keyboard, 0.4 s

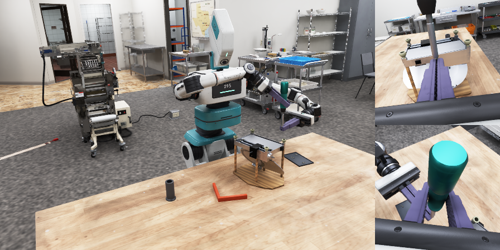R 477 421 1409, 73 64 -24, -31 -1 -95, 31. L 470 554 1420, -84 16 -52, -53 0 85, 2. Base. Camera 768, -2 34 94, 100 5 0

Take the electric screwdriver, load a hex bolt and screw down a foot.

R> f6 s1 x31 L> r1 x2
